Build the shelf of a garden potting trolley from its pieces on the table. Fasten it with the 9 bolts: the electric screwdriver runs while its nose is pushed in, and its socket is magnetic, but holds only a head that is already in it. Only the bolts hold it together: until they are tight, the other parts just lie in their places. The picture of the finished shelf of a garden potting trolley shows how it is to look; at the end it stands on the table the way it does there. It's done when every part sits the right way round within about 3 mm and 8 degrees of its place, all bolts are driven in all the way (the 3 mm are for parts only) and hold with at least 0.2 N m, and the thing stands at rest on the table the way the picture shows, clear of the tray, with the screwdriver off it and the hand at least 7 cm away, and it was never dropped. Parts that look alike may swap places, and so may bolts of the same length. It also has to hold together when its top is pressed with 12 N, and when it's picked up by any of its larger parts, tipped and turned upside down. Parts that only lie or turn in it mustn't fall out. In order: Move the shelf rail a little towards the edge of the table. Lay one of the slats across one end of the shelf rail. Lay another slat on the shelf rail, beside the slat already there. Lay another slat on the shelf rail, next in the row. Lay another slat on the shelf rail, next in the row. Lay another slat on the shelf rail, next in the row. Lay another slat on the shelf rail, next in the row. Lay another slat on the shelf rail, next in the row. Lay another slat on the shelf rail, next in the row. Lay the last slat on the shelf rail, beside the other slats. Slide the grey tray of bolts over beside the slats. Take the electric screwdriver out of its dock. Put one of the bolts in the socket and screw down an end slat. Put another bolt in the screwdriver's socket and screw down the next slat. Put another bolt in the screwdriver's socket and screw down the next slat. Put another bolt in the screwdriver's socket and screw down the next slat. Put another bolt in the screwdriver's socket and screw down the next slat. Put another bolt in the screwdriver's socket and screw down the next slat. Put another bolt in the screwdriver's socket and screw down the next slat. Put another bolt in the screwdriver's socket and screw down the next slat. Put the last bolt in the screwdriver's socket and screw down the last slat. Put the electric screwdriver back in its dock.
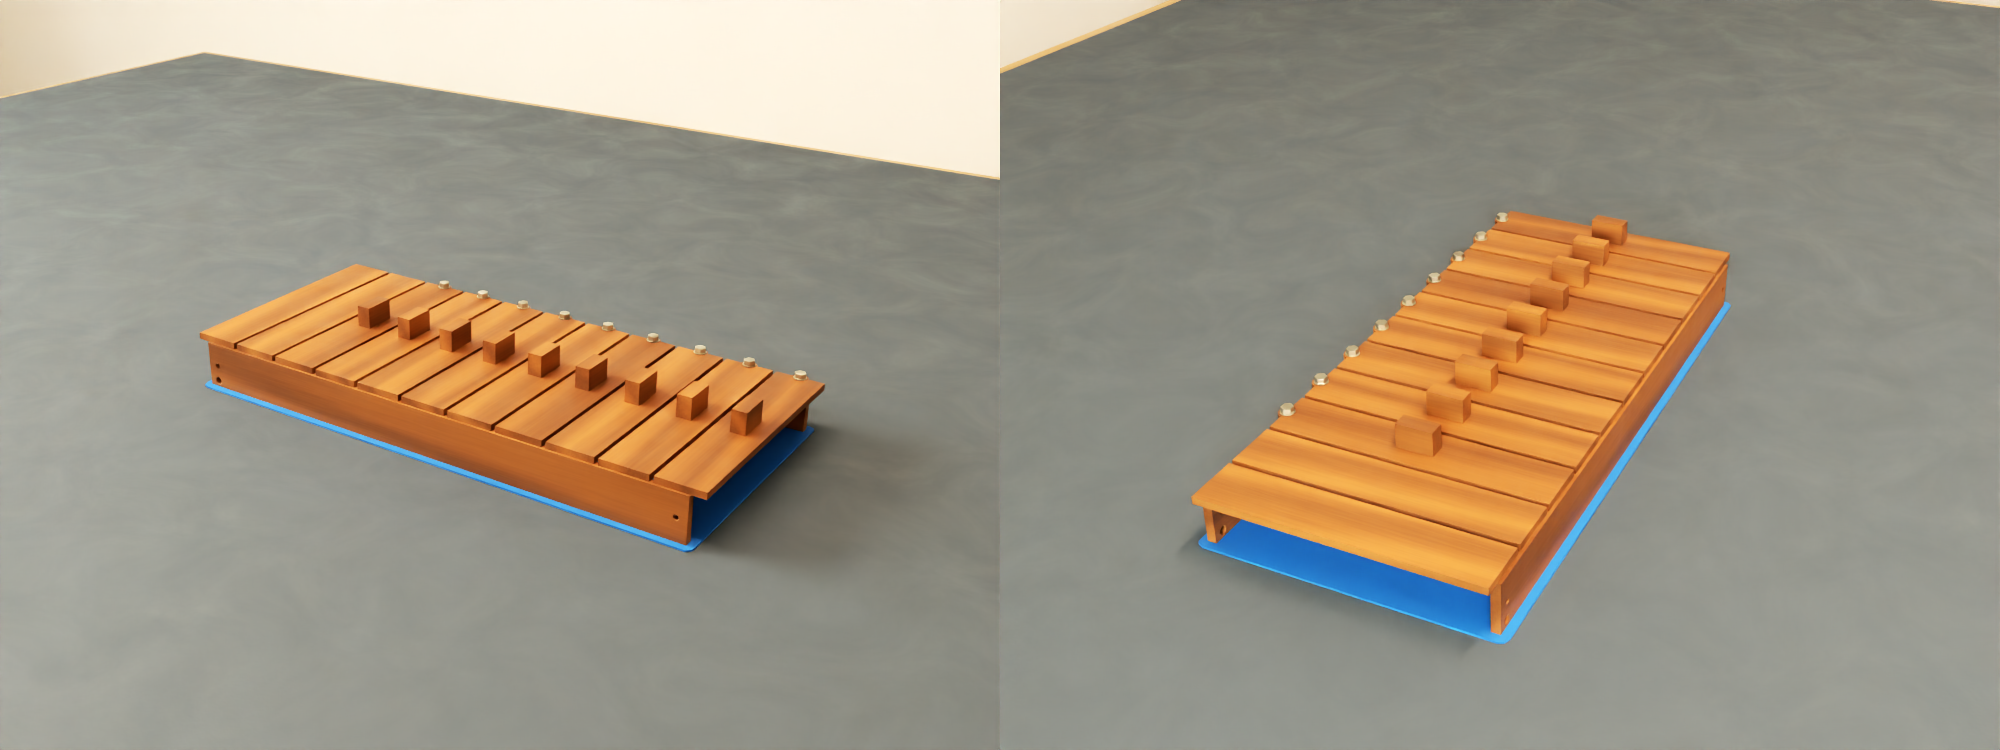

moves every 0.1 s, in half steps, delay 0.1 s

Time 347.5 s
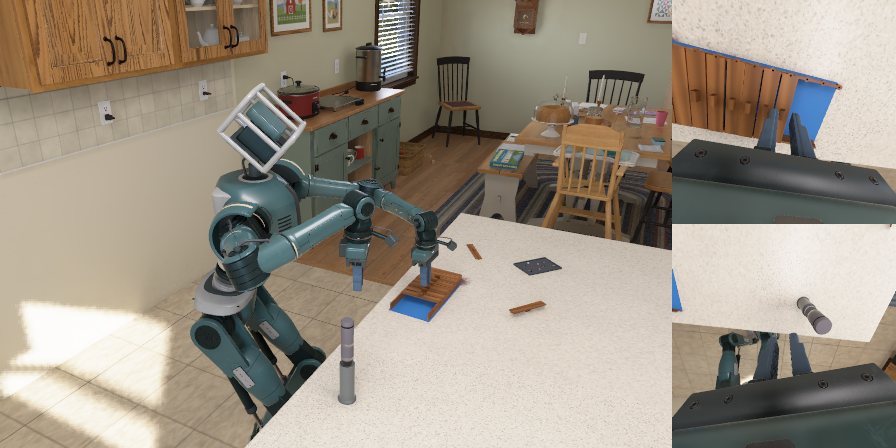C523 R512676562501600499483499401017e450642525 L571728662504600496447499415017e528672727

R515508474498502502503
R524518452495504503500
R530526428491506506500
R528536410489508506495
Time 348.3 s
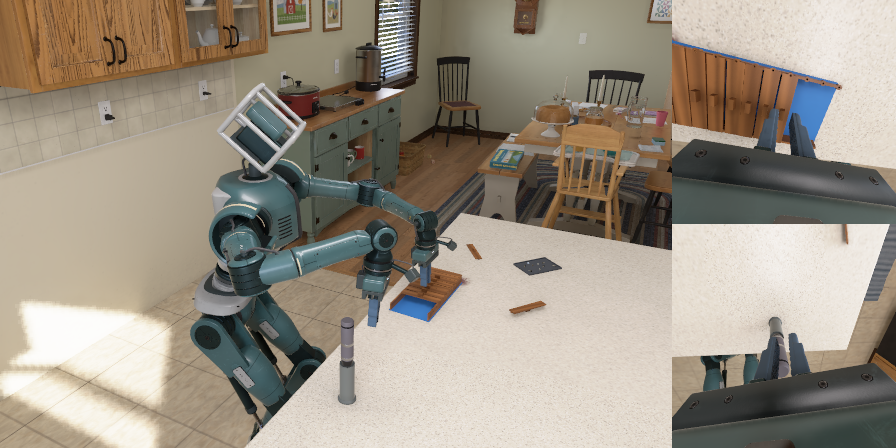C523 R520687534493599489474488404015e452646525 L571728662504600496447499415017e528672727

R487550401485510507500e491508496
R482550404483512508500
R478550407483512508500 L500500500
R475550409483512508500
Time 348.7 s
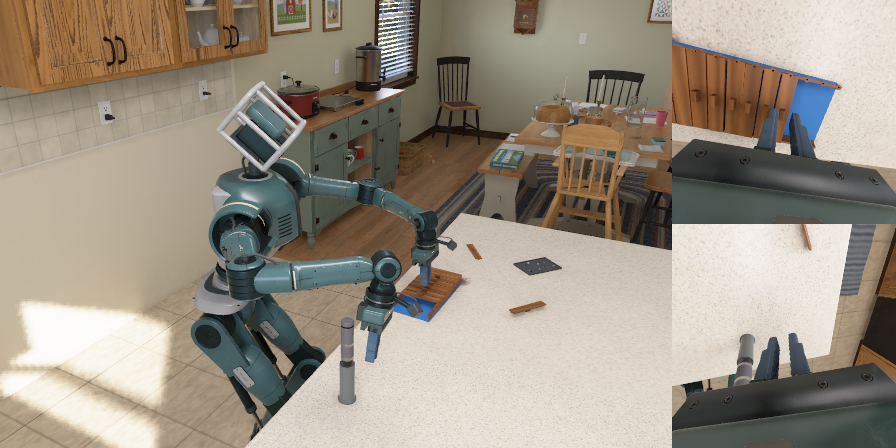C523 R517698514485597480468476408015e451648524 L571728662504600496447499415017e528672727

R472550408483512506500
R472548408483512506500
R474546407483510506500
R474548405481510506500
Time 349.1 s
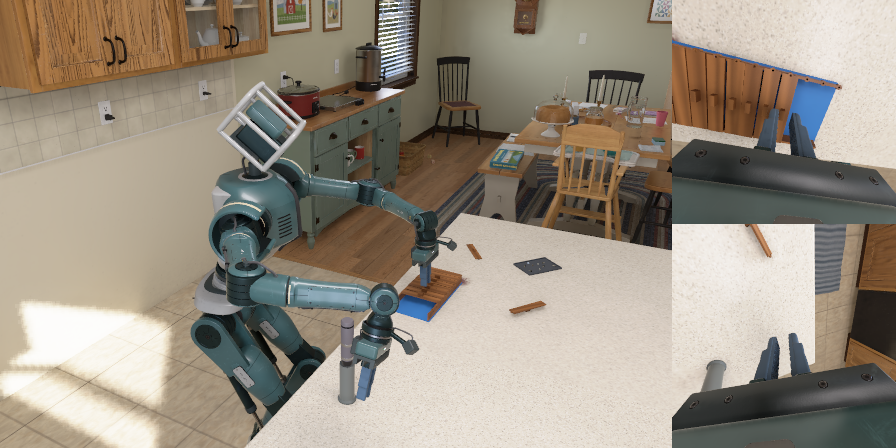C523 R512708494479593470462464415015e450652524 L571728662504600496447499415017e528672727

R472550406481510506500
R470550406481510506500
R466550409481510506500
R459550415482510504500
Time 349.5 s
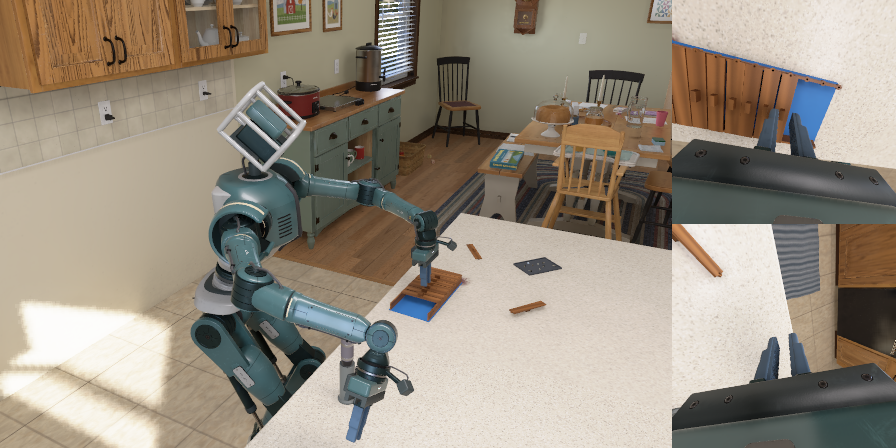C523 R506718475471587460458451424015e453655524 L572728662504600496447499415017e528672727

R451550423482510504500
R433546443482510504500
R423538467484508503500
R432524486490504500500
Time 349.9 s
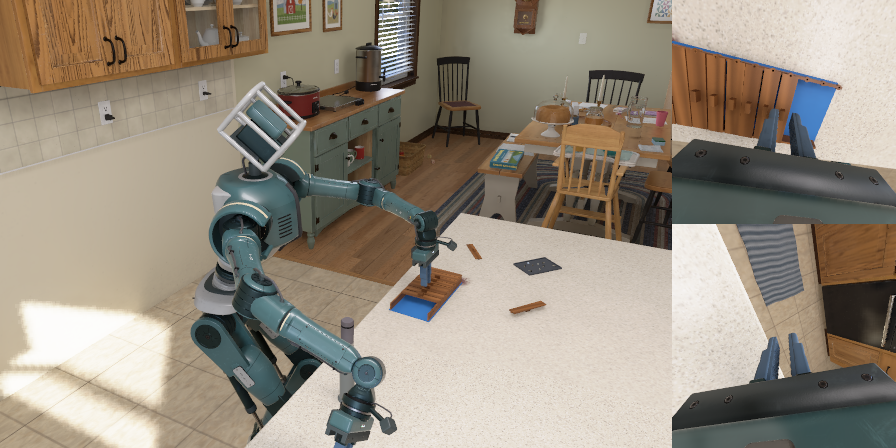C523 R494728460465581452454441433015e454659524 L572728662504600496447499415017e528672727

R456514495494502499500
R479508498
hold
hold
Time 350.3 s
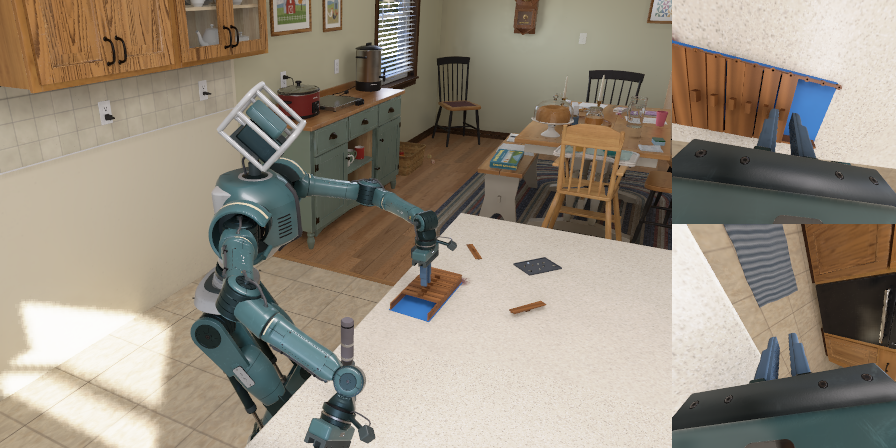C523 R485731459465579450453438436015e446660523 L572728662504600496447499415017e528672727

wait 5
B499498504
B496494514
B492488529
B489481544
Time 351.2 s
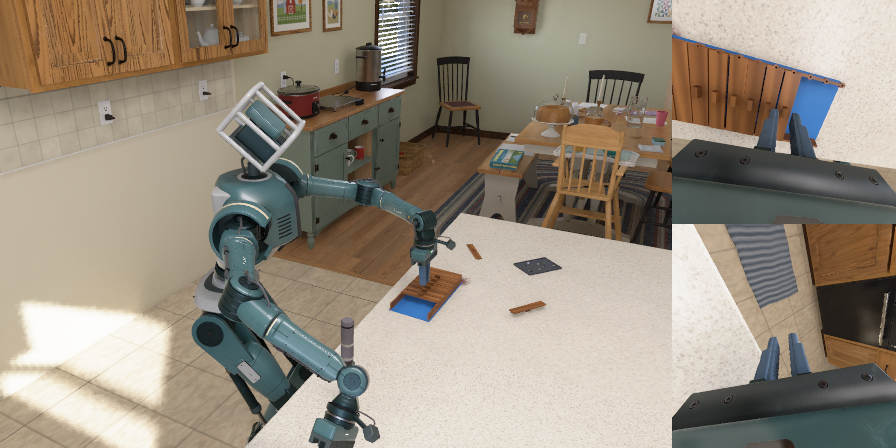C523 R489731459466579449455439435015e447660522 L570728664504600496449499414017e526672727

B486476556
B484472565
B482469572
B481467575
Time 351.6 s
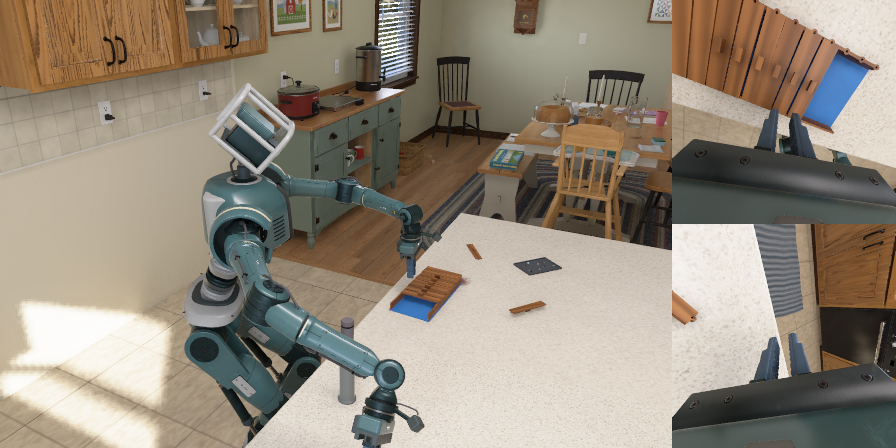C523 R515731462475579444466439429015e461660518 L560728678505600497464499407017e508672732

B481467576
B482469572
B484471567
B486475558
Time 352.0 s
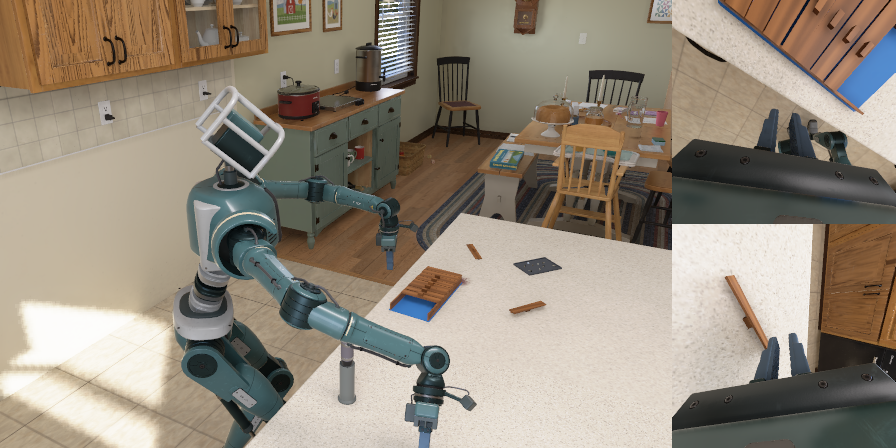C523 R545731472488579440483439423015e481660515 L543728693505600498485499401017e480672735

B489480547
B492486533
B495493518
hold
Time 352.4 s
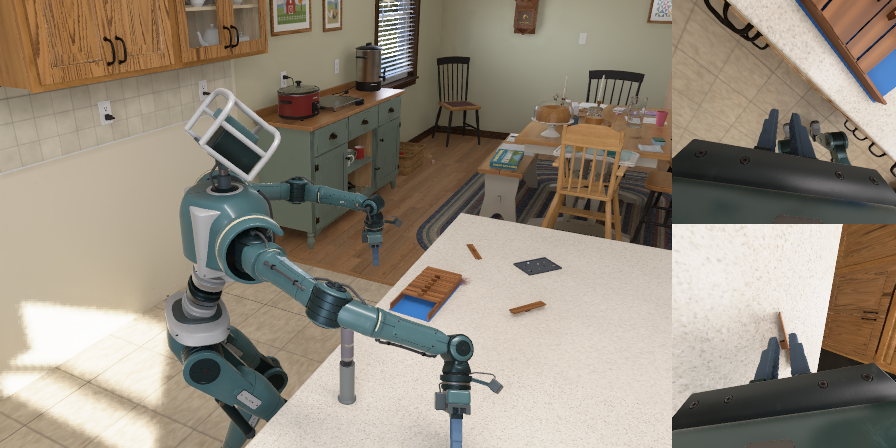C523 R562731481495579439492439422015e495660515 L533728699506600499497499400017e463672733

hold
hold
hold
hold
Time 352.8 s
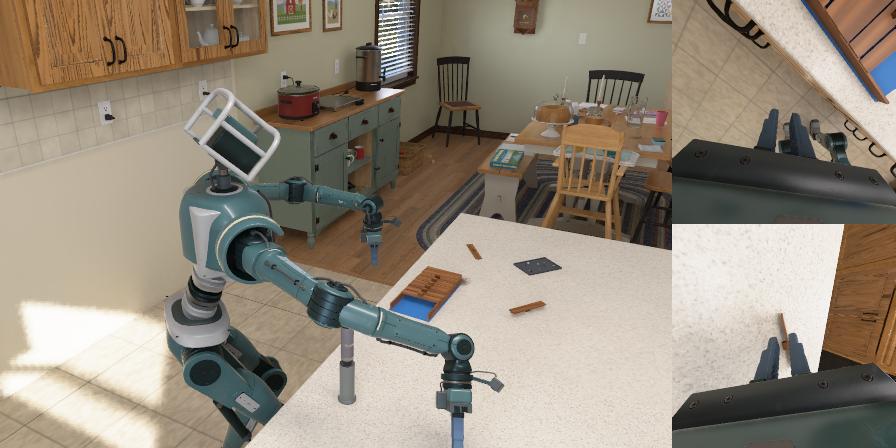C523 R562731481495579439492439421015e496660516 L533728700505600499498499400017e462672733

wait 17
R500502498
R495506495
R490514490
R484528481500502500500
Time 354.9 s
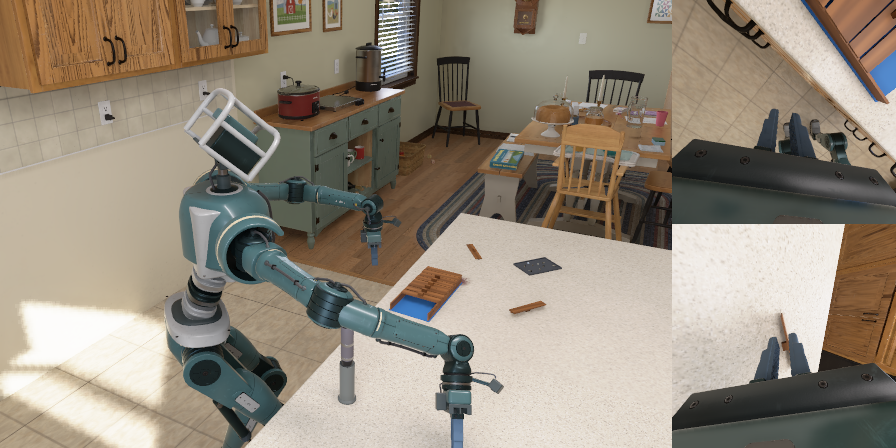C523 R562732481495579439492439421015e495660515 L532728700505600499498499400017e462672733

R480540474
R479542470
R482538471
R489532476
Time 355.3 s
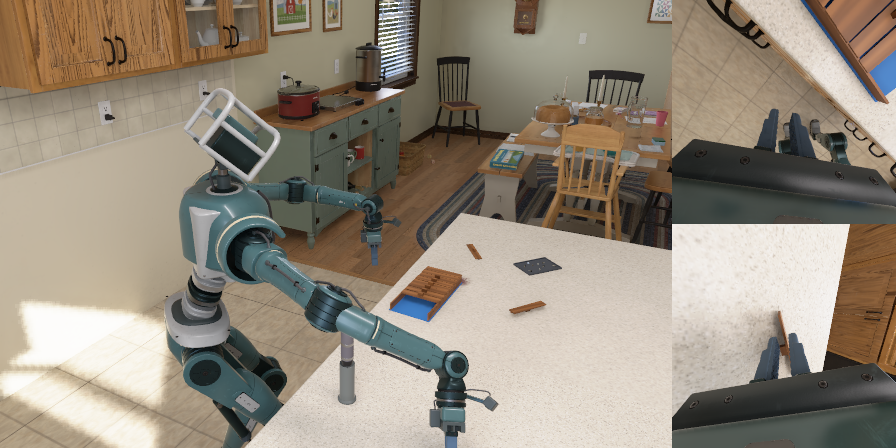C523 R558740475495579439492438422015e495662515 L532728700505600499498499400017e462672733

R496526482500500500500
R497516488
R499508494
R500504498
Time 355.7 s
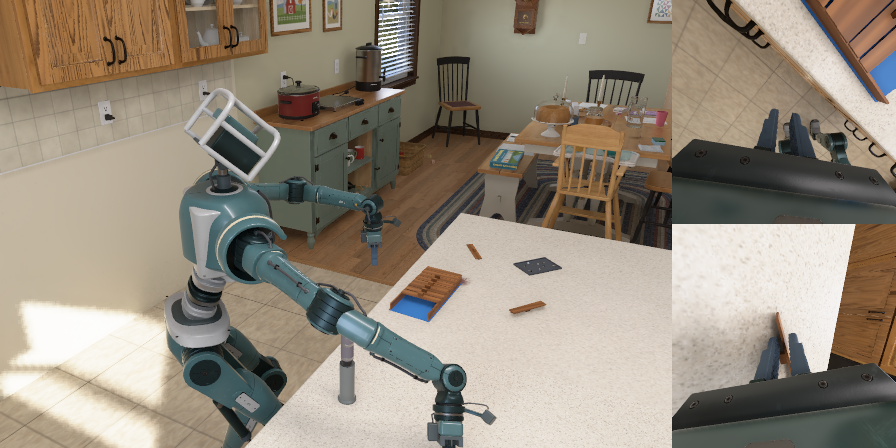C523 R557745472495579439492438422015e495664516 L532728700505600499498499400017e462672733

hold
R500500500
R500498500500500500485
hold
hold
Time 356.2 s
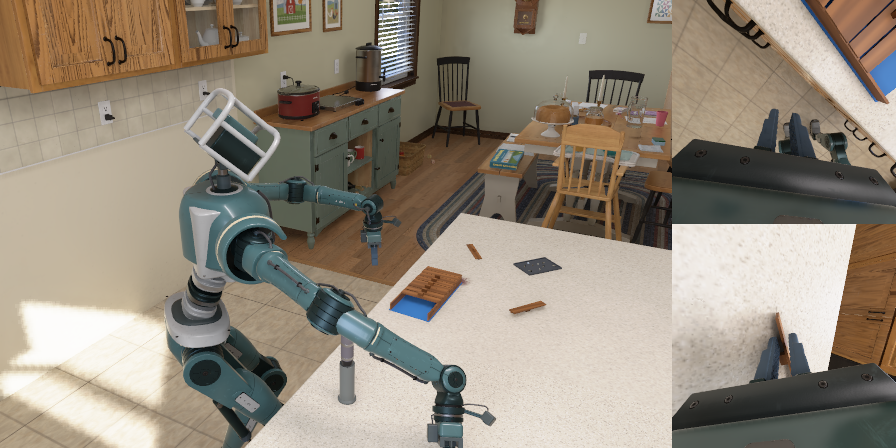C523 R557745471495579439492438422014e495664516 L532728700505600499498499400017e462672733

hold
hold
hold
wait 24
R500498500 L498500500
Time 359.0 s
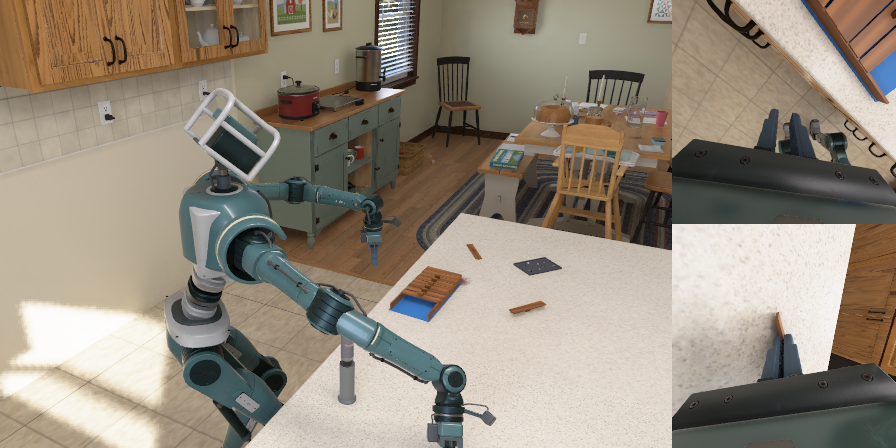C523 R557745471495579439492438422003e495664516 L532728700505600499498499400017e462672733

R498488500 L493498504
R498472502 L485496507
R499450504 L474494512
R500436510502500502500 L463492516500500502500
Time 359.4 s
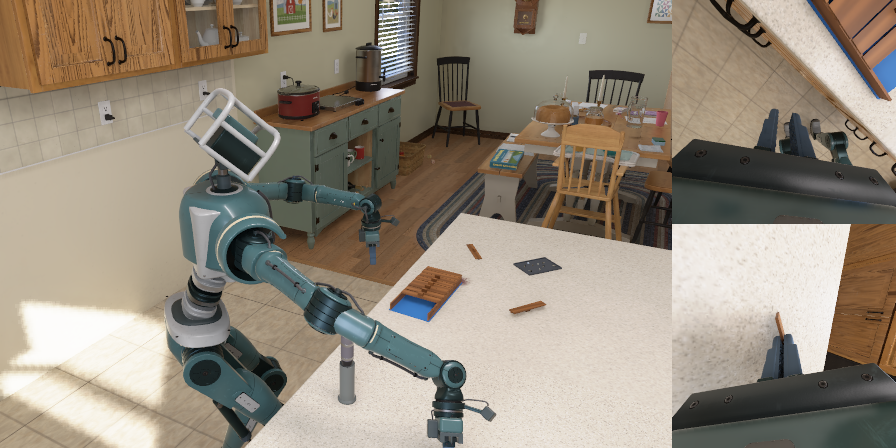C523 R557741472495579439492438422003e494663515 L530727700506600499498499400017e460672734

R505430525504500501500 L451490521
R512434547507498503500 L443490522498500502500
R517442568509498504500 L439490523499500504500
R520452584513498505500 L438488524
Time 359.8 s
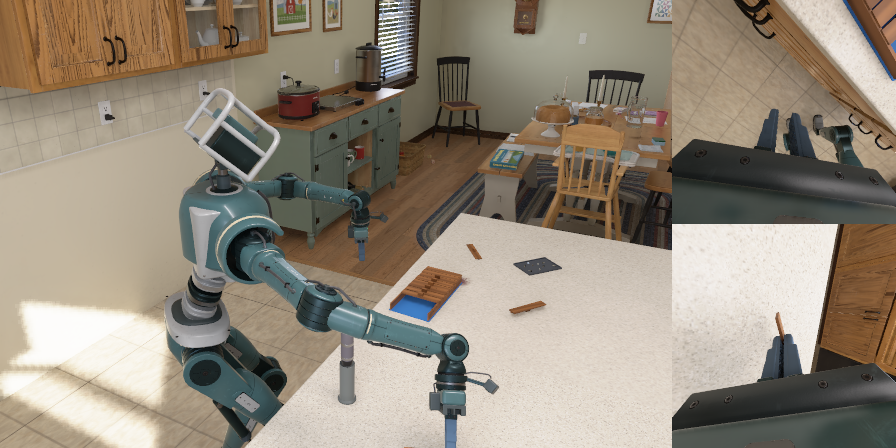C523 R558727479495581442493441419003e490659511 L520725705504600498498499400017e453671741

R520462594515496505500 L438486525
R520466596515496505500 L440486525500500502500
R522466595515496505500 L441486523501500504500
R524464595515496505500e532482524 L441486523
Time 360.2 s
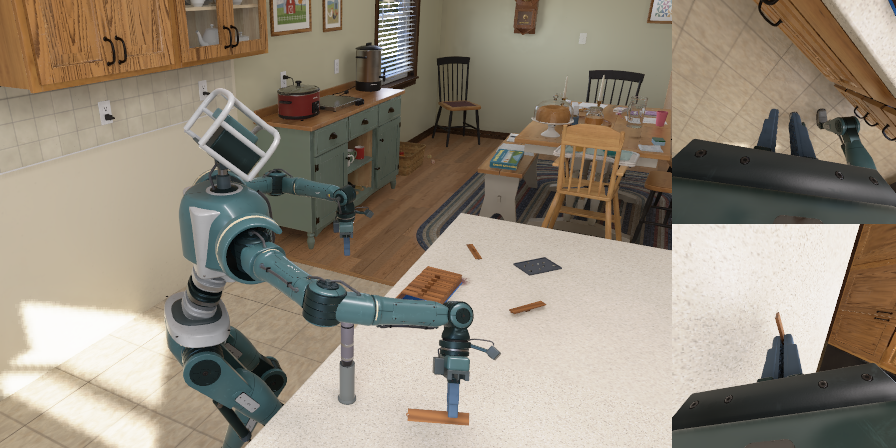C523 R562718498493587450497450413003e493657513 L507722710503600499498499400017e442670749

R522464593515496505500 L439488523499500504500
R522462595515496505500 L438488525
R522464595515496505500 L438488527
R523464597515496503500 L444488526500500502500
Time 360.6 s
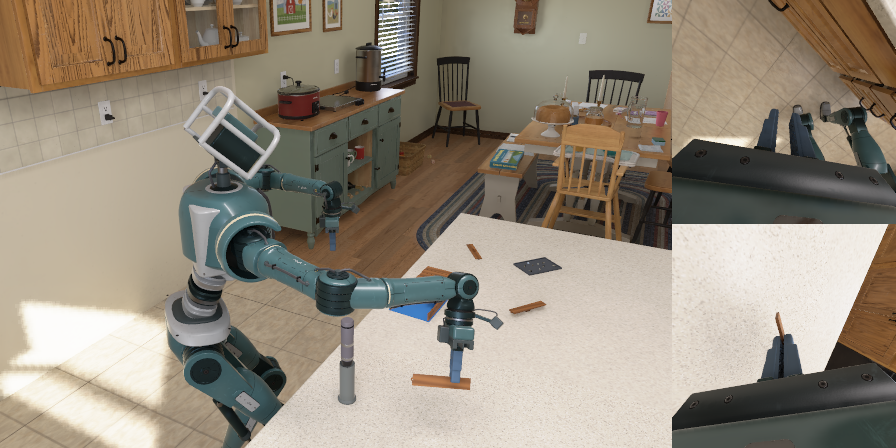C523 R566711518491591460502460408003e499654518 L494720714501600499498499400017e431667754

R523464597515496503500 L452492523501500504500
R524464595515496503500 L463494516
R526462593517496503500e536478545 L476496511
R524462593517496503500 L485496505
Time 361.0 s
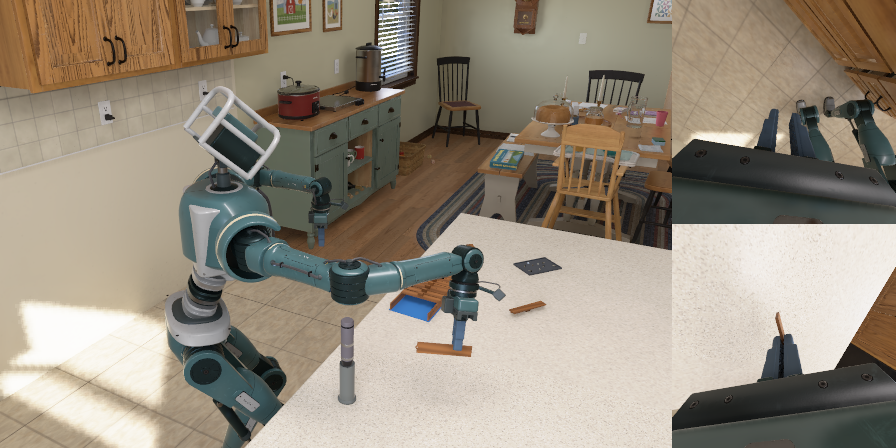C523 R571703539490595470505470405003e506652526 L485718718500600499498499400017e421666757

R520460594515496503500
R515464599515494505500
R511470600517494503500
R508474603517494503500
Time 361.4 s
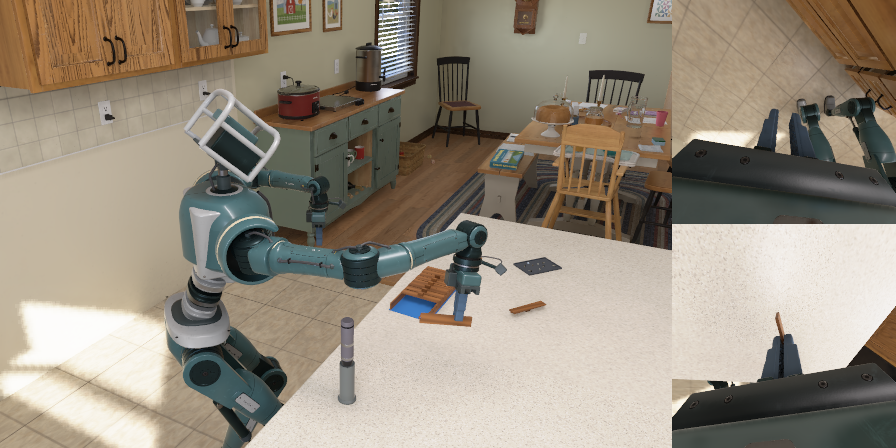C523 R575695559488597480510481402003e513648537 L483717719499600499498499400017e419666758

R502478606517496503500
R497484609517496503500
R492490608519494502500
R486496605519494502500
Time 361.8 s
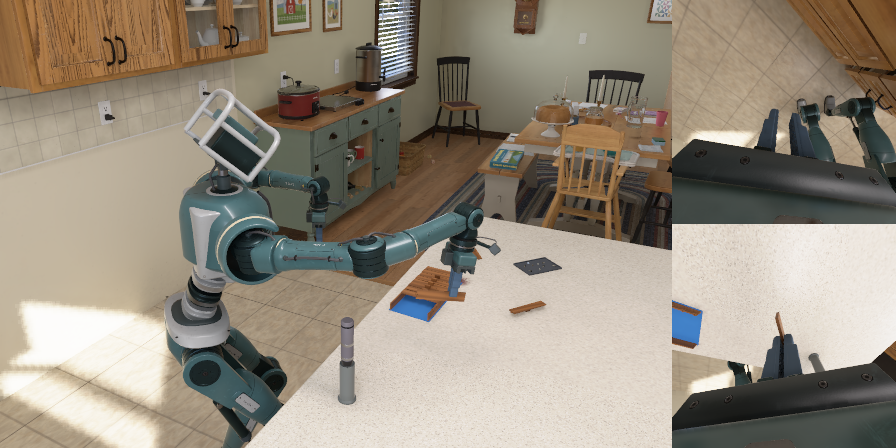C523 R574691581487599492513493401003e518646546 L483717719499600499498499400017e419666758

R479504601517494503500
R472512600517496503500
R468518599516496501500
R465524595516494501500
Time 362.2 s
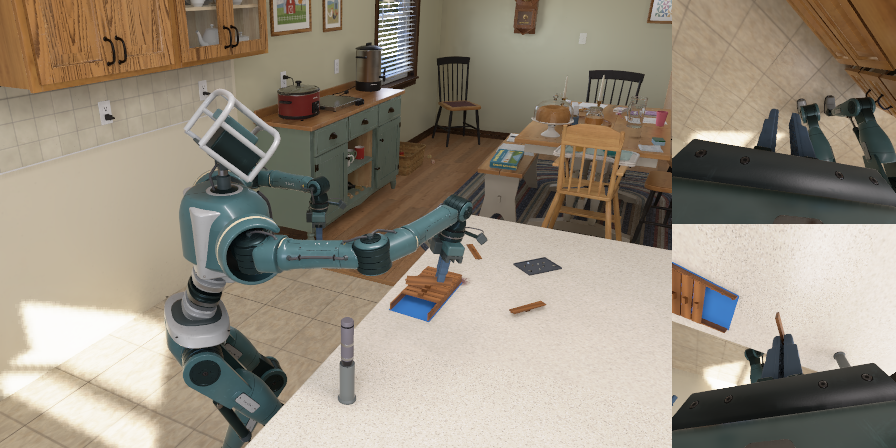C523 R569692603486599504517506402003e520648553 L483717719499600499498499400017e419666758

R462528590516494501500e505512513
R458530589517496503500
R456530589516496501500
R456528591516496501500
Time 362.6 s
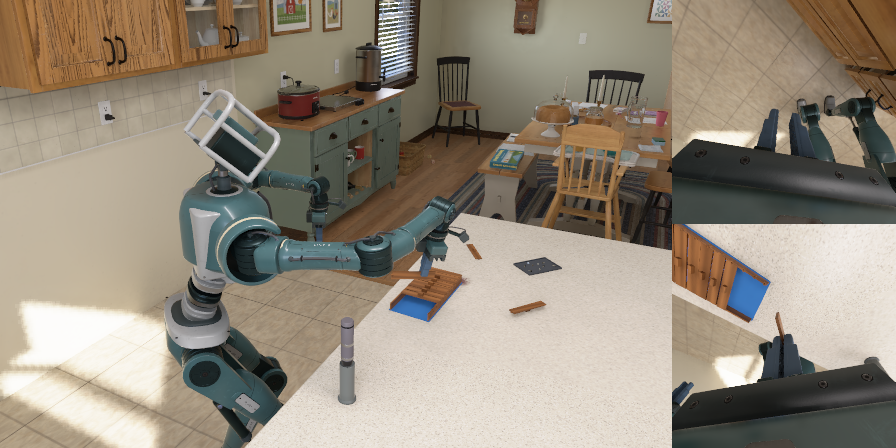C523 R561698622484598514520517404003e522651556 L483717719499600499498499400017e419667758

R454526592516496501500
R452524592516496501500
R452526592516496501500
R454526592516496501500
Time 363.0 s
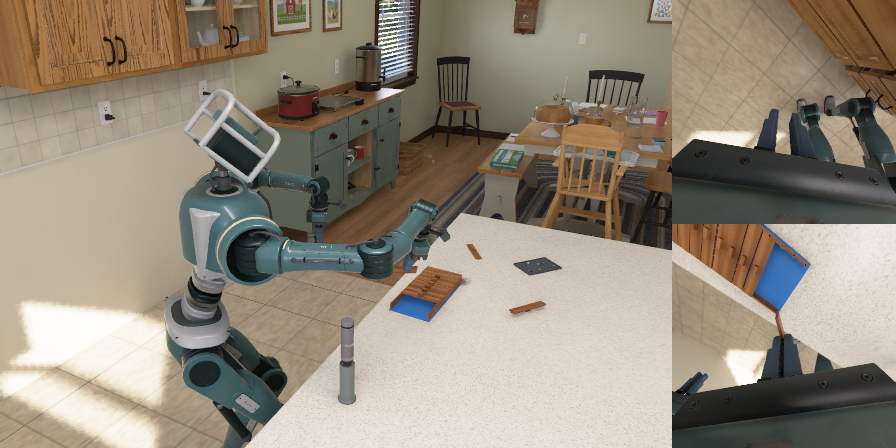C523 R551704641484596525523528407003e523655561 L483717719499600499498499400017e419667758

R454528592516494501500
R456526591516494499500
R456524593516496499500
R454526594516496499500
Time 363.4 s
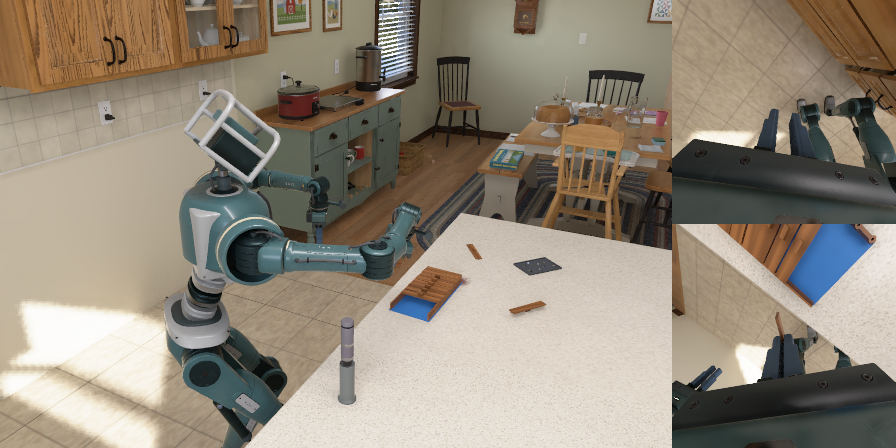C523 R541709660482592535527538412003e524660570 L483717719499600499498499400017e419667758

R454528592516496499500
R455528587514496499500
R459526584515498501500
R463524575514498499500
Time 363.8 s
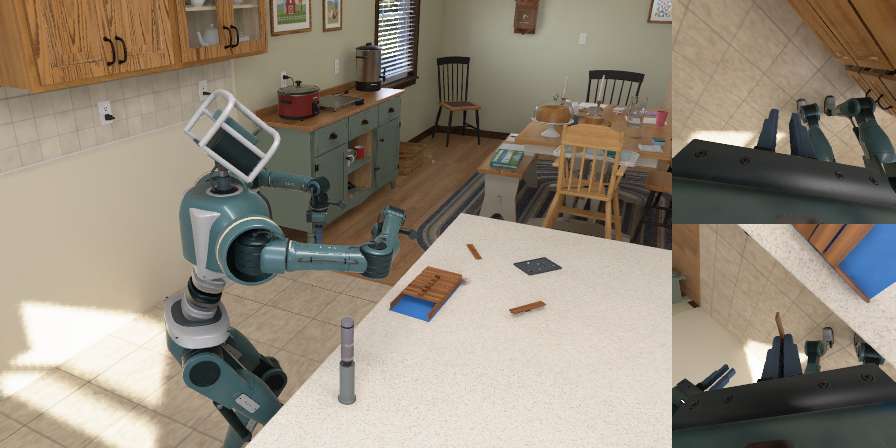C523 R531715679481588544529547417003e524665580 L483717719499600499498499400017e419667758

R474516552510498500500
R486508530506498499500
R494504511
hold
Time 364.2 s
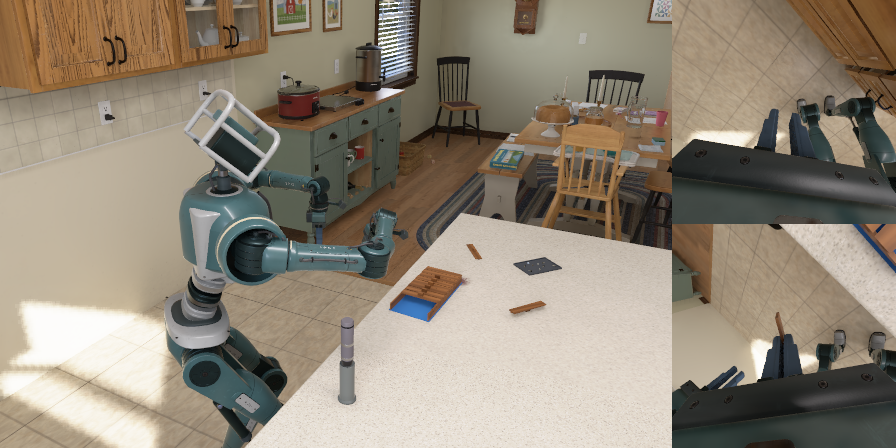C523 R526718689481585549531553421003e523669588 L483717719499600499498499400017e419667758

hold
R500500500
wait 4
B500502497
B501504491
B502508483
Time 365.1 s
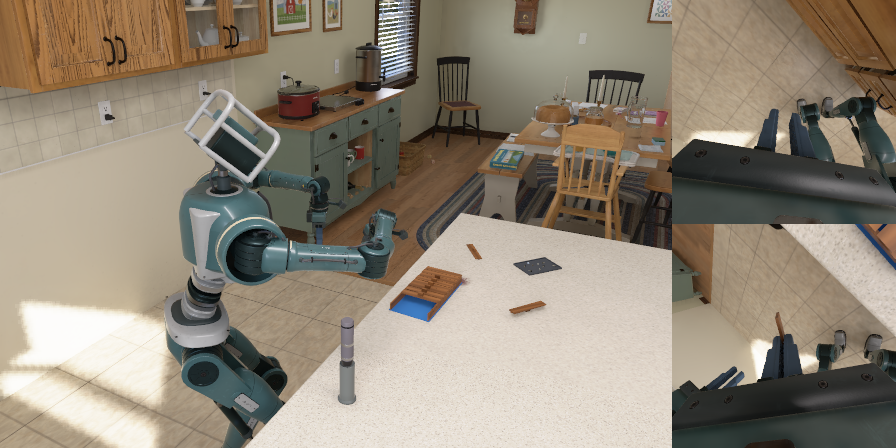C523 R526718689481585549530553420003e523669588 L484717719499600499497499400017e420667758

R500500500 B502512476
B503515469
B504518462
B505521455
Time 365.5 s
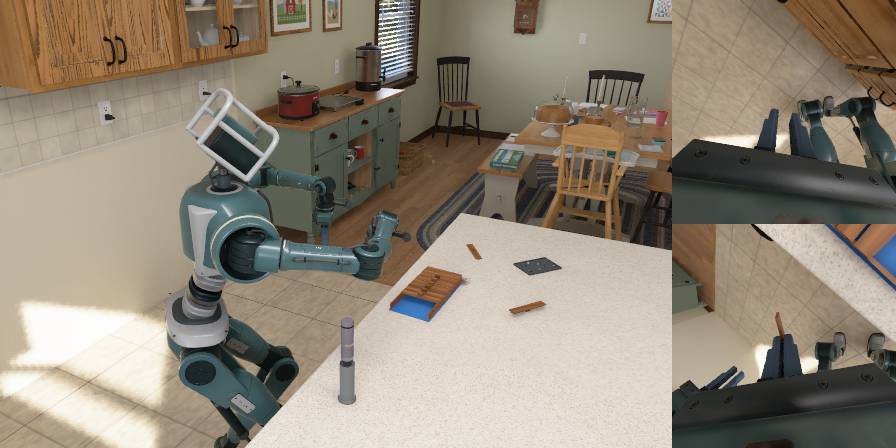C523 R530718685485585550524553418003e519669586 L490717719499600499490499401017e428667762

B505524449
B506527442
B506530438
B507532433
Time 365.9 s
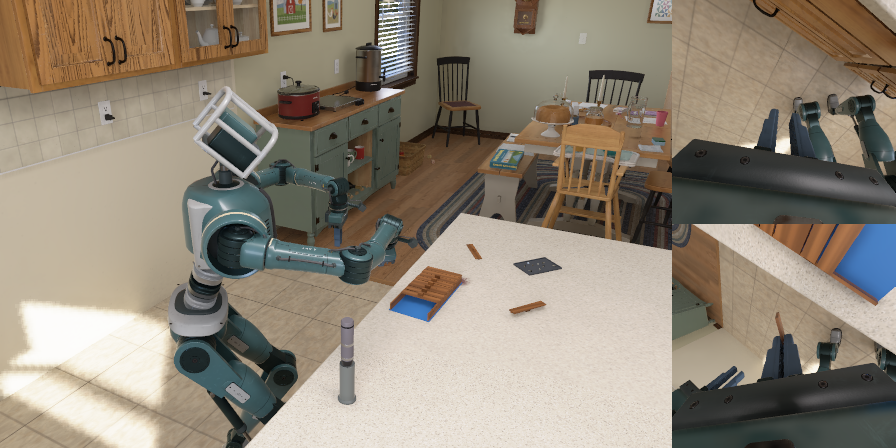C523 R536718677493585552511553416003e511669581 L502717716499600499475499403017e446667768

B508534429
B509536424
B509537421
B509538419
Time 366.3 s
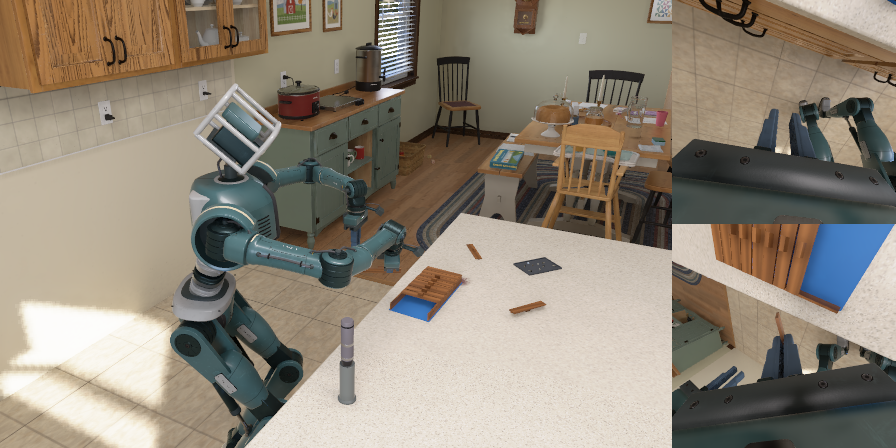C523 R543718665504585552493553415003e498669576 L518717710499600499455499411017e473667773

B510539418
B510540416
B510540415
B510540415
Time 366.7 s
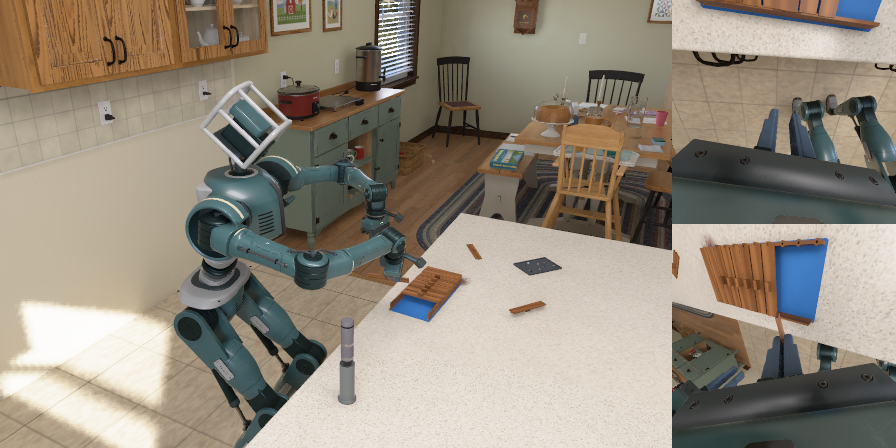C523 R548718650516585550473553419003e483669574 L534717700499600500435499424017e505667772

L500500500 B510540415
B510539417
B509538420
B509536422
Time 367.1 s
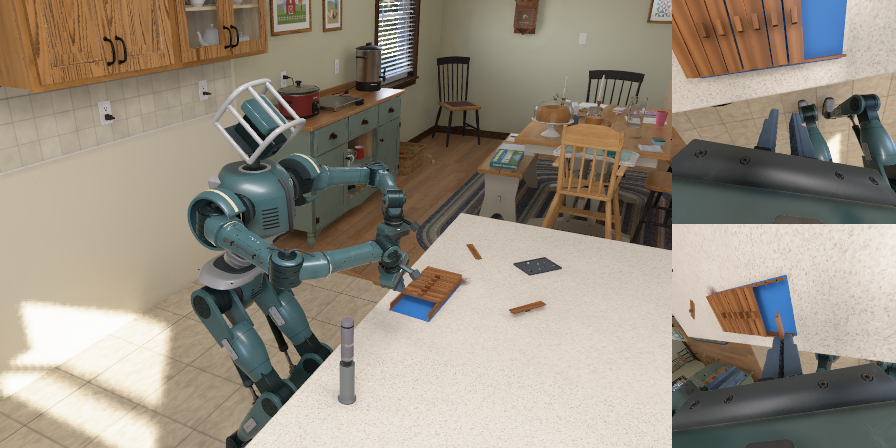C523 R548718633528585544454553428003e467669576 L547717686499600500418499442017e537667762

B509535425
B508534429
B507532434
B506529439
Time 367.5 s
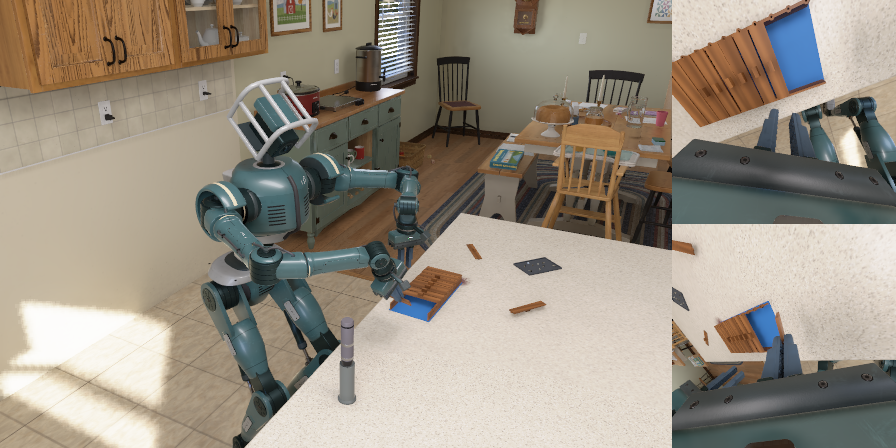C523 R546718619537585537440553440003e454669581 L556718671499600500408499461017e563667747

B506526444
B505523450
B505521456
B504518463
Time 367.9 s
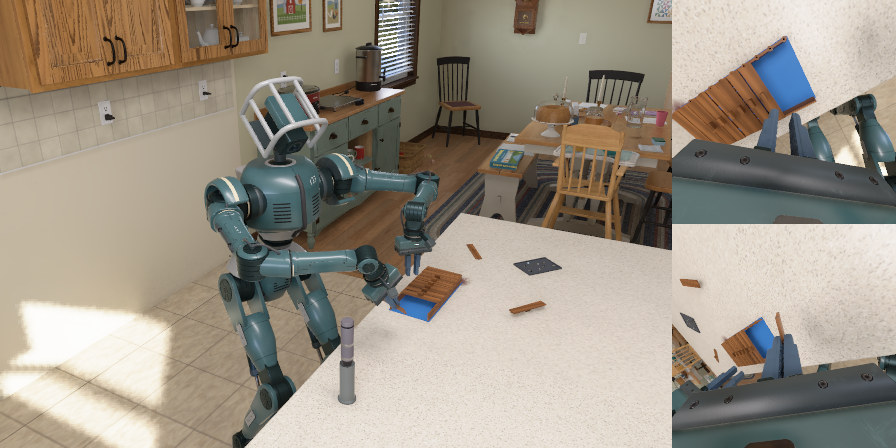C523 R542718610542585531431553450003e444669586 L560718658499600500403499476017e579667732

B503514471
B502510478
B501507485
B500504492
